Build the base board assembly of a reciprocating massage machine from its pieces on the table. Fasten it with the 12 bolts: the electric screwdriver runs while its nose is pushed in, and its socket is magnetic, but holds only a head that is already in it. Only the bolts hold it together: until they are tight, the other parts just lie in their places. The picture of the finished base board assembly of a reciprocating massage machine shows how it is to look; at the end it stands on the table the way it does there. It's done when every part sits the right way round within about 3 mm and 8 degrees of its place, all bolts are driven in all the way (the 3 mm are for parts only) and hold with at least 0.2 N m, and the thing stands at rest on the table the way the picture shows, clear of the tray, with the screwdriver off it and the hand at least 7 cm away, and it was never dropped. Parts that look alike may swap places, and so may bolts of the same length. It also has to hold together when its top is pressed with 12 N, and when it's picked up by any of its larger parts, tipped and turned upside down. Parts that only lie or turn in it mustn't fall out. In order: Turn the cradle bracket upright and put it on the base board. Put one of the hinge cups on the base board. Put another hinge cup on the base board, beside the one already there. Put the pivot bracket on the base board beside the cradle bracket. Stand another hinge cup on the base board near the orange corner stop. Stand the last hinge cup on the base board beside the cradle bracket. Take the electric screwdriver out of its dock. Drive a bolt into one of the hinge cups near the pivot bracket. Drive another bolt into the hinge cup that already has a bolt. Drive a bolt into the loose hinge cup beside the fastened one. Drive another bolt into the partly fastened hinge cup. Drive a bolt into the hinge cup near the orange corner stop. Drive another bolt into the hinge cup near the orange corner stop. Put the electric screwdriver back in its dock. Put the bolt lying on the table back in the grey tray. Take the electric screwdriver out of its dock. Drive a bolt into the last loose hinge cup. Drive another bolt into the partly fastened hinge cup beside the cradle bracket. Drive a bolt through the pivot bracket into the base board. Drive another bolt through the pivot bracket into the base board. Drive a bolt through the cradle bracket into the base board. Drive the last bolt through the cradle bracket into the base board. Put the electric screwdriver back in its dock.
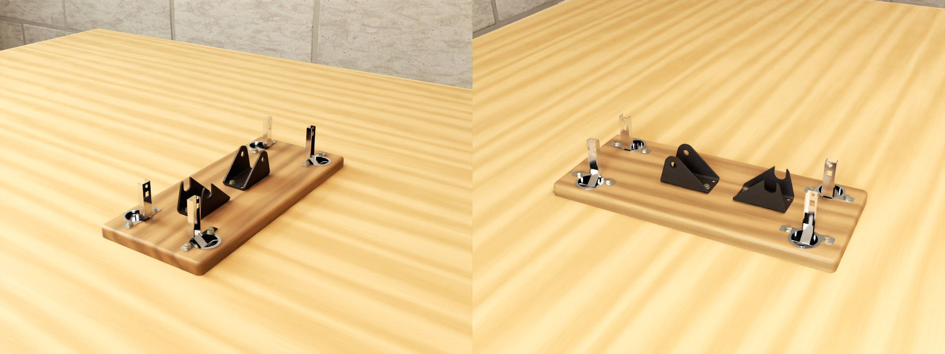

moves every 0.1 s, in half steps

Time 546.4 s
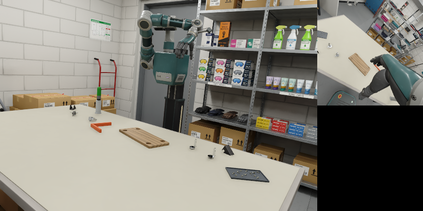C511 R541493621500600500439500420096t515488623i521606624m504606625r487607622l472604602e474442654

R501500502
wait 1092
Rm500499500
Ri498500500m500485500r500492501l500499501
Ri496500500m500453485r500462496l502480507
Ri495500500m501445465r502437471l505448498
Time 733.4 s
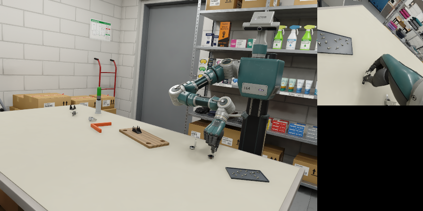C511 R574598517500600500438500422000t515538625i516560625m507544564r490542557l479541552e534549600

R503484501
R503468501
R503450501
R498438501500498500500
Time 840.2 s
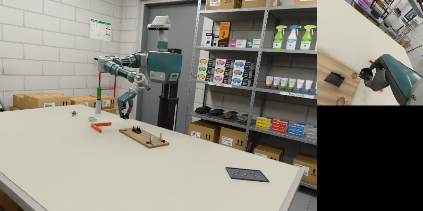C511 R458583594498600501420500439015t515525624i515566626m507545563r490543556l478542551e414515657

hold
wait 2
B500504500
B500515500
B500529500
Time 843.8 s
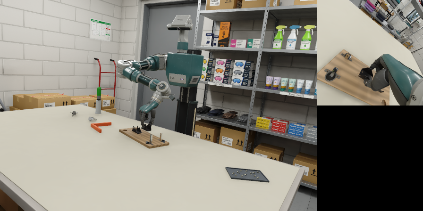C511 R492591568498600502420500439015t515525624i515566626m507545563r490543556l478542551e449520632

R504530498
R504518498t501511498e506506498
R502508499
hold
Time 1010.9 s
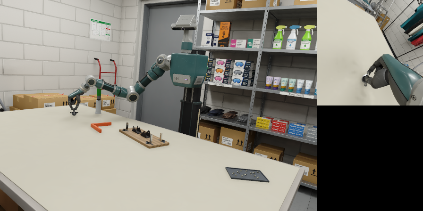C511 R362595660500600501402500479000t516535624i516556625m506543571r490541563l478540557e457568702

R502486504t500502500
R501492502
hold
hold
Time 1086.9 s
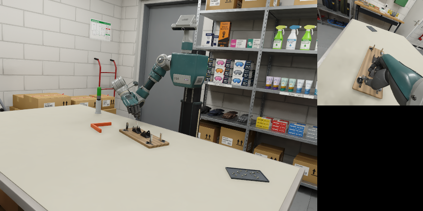C511 R475586601528595512555494417013t515527625i515568626m506543576r490539567l479539560e468577683

Rt500468500i503532499m497537547r497529551l499510538
Rt501469497i504526497m497558538r497557549l494542547
Rt501479497i505517497m499553519r496558529l491562530
Ri504509498r501541506l494552507
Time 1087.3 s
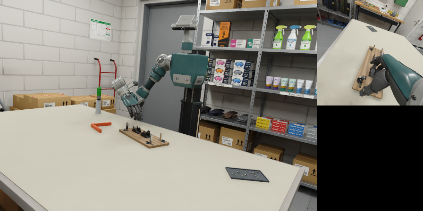C511 R475586601528595512555494417091t515492624i519602625m503595626r486587623l474574610e468577683

Ri502504499m501511500r501518498l499526494
Rr501509498l500511495
hold
Rl499506497
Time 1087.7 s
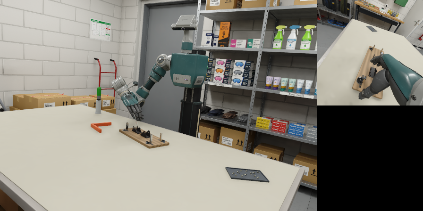C511 R475586601528595512555494417096t515488623i521606624m504606626r487606622l472601604e468577683

hold
hold
hold
R502498499
hold
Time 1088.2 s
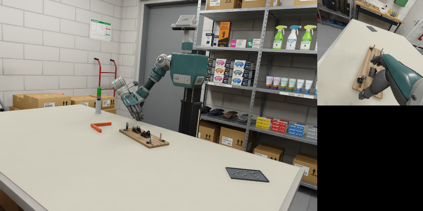C511 R475586601528595512555494417096t515488623i521606624m504606626r487607622l472604602e468577683

Re499508494
R504498500
Re493518490
Re491522489
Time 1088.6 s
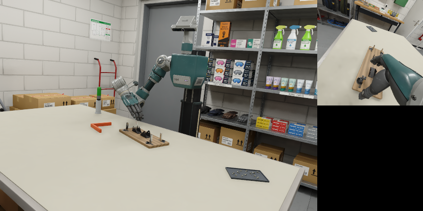C511 R475585601528595512555494417096t515488623i521606624m504606626r487607622l472604602e467579682

R501498502e488524488
Re487522486
Re489526485
Re488528481
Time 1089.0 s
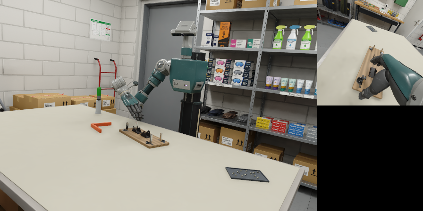C511 R475585601528595512555494417096t515488623i521606624m504606626r487607622l472604602e465585679

Re485528480
Re485528480
Re484528478
Re486528478
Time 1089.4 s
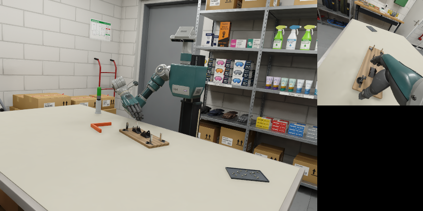C511 R475585601528595512555494417096t515488623i521606624m504606626r487607622l472604602e462591675

Re486528478
Re486526478
R497504499
hold
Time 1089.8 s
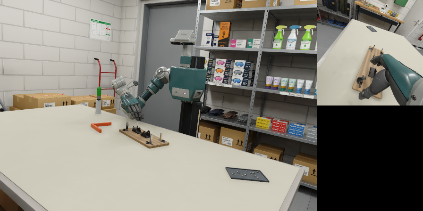C511 R475585601528595512555494417096t515488623i521606624m504606626r487607622l472604602e461594673

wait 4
R503500501
hold
hold
hold
R503500501e492496506
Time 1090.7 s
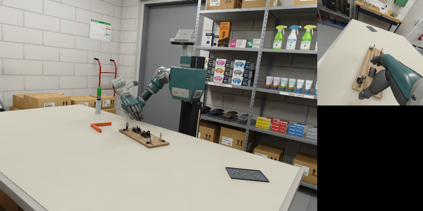C511 R475585601528595512555494417096t515488623i521606624m504606626r487607622l472604602e461594673

Re470482521
Re452466536
Re447458540
Re449454539
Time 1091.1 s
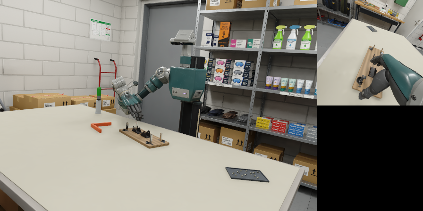C511 R475585601528595512555494417096t515488623i521606624m504606626r487607622l472604602e452587680

Re452452536
Re457450531
Re473466522
hold
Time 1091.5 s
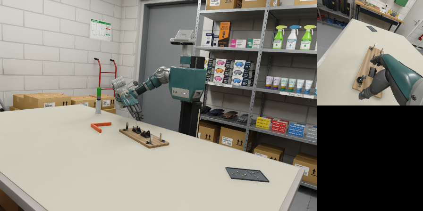C511 R475585601528595512555494417096t515488623i521606624m504606626r487607622l472604602e444578686

hold
hold
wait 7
R501498502
R498494510498500505500
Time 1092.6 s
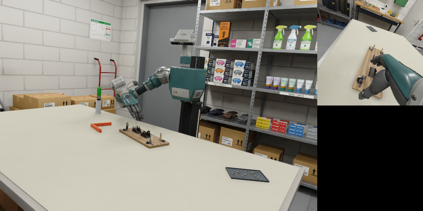C511 R475585601528595512555494417096t515488623i521606624m504606626r487607622l472604602e444578686

R491490519496500510500
R480482535491500515500
R471476549489498520500
R464474559487498525500
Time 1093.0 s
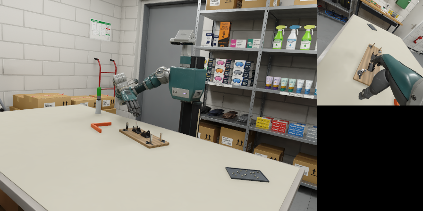C511 R469581609515599505557495418096t515488623i521606624m504606626r487607622l472604602e441574695

R461476562484498529500
R459476567482496529500
R457476573482496529500
R458478570484498529500e515450607
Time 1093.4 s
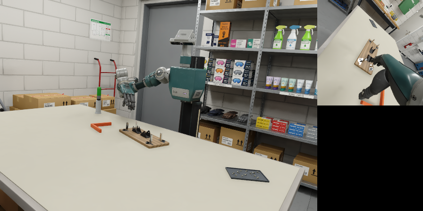C511 R458576624493599491559497419096t515488623i521606624m504606626r487607622l472604602e440565716

R462480564486498528500e531484584
R462480564486498528500e549518568
R458480566484498529500
R458480570483498531500
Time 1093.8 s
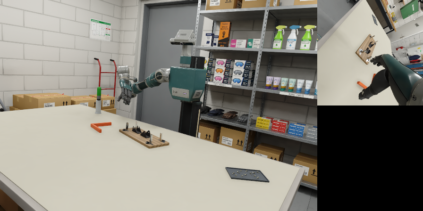C511 R448571638472594478561499421096t515488623i521606624m504606626r487607622l472604602e450566732

R455480573483498531500
R453480574485498530500e574558527
R452482572485498530500
R452482572483498531500
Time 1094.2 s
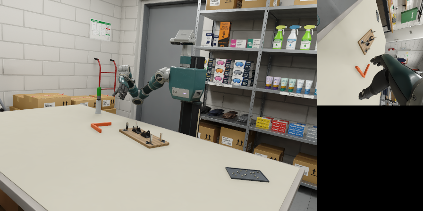C511 R437566653452581465562503422096t515488623i521606624m504606626r487607622l472604602e466579738

R452484572483500531500
R452484572483500531500
R452484572483498531500
R452482570483498531500
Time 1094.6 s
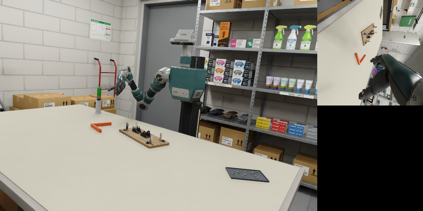C511 R425561669436562455562507422096t515488623i521606624m504606626r487607622l472604602e479588737

R450484571482498529500
R452484570482498529500
R452484570480498530500
R452484570481498532500
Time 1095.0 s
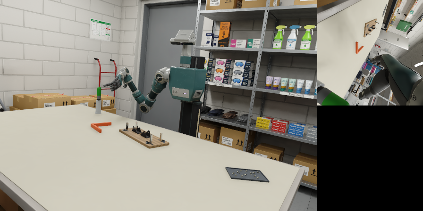C511 R414556685425538446562510422096t515488623i521606624m504606626r487607622l472604602e484593734

R452484570483500531500
R453484568482500529500
R454484565484498529500
R464488552488498523500
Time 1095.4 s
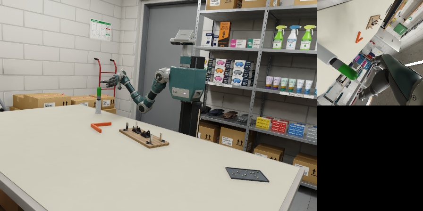C511 R405553698421516441561513422096t515488623i521606624m504606626r487607622l472604602e481595731

R475492534492500517500
R487494516495502509500
hold
hold
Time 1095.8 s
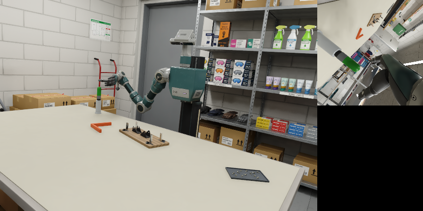C511 R401551703420507441559514421096t515488623i521606624m504606626r487607622l472604602e479594730

hold
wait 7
R502506499
R502518499
R502538499
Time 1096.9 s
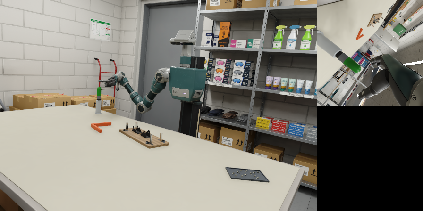C511 R401553703420508441559514421096t515488623i521606624m504606626r487607622l472604602e480595729

R501562497
R501576497
R502580499
R502572499
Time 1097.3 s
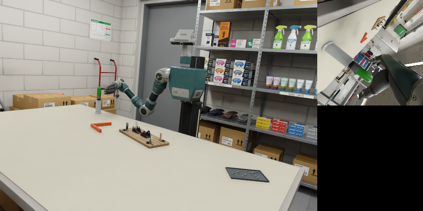C511 R401568703420507441559514421096t515488623i521606624m504606626r487607622l472604602e487600725

R502552499
R502530499
hold
R502502499
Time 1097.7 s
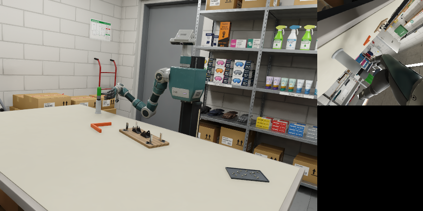C511 R401576703420507441559514421096t515488623i521606624m504606626r487607622l472604602e490602723

hold
hold
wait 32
R498498494
R490498491
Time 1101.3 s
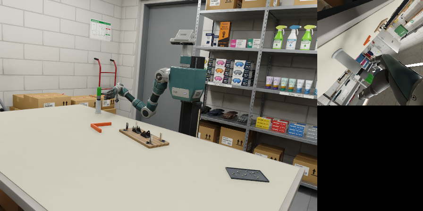C511 R400576702420508441559514421096t515488623i521606624m504606626r487607622l472604602e490602723

R480498483
R471496473501498502500
R464496467
R459498465
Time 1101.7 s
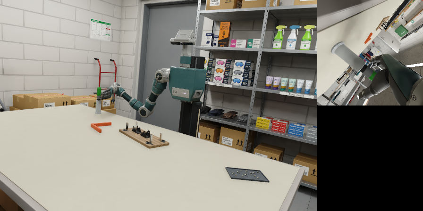C511 R393576696420507440560515421096t515488623i521606624m504606626r487607622l472604602e485601721

R460498467
R464498472
R470500476
R476500480
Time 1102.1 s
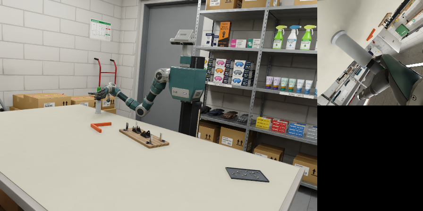C511 R385576691420507440560515421096t515488623i521606624m504606626r487607622l472604602e479599719

R483498485
R490498491
R496498495
hold
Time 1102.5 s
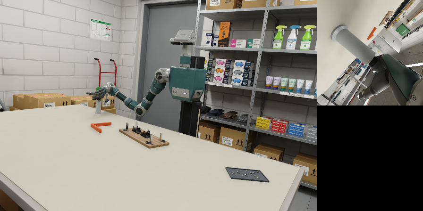C511 R383576689420507440560515421096t515488623i521606624m504606626r487607622l472604602e476598718

hold
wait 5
Rt502507502i500483503m500494500r500499500
Rt510530504i500450494m500469495r500479502l501494503
Rt514557495i499435466m501438468r502442484l503464507
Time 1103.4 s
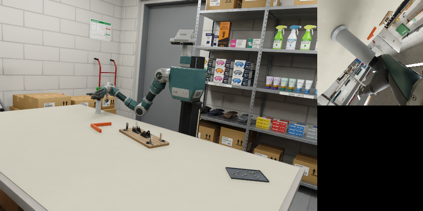C511 R383576689420507440560515421059t521504626i521571625m504586624r487595623l472601604e476598718

Rt515565481i500455440m501443446r503432453l506436487
Rt509549477i499485447m501468446r502455439l506440456
Rt506523483i500503472m500493472r501487454l500469448
Rt502509493i500505492m500500492l501496464
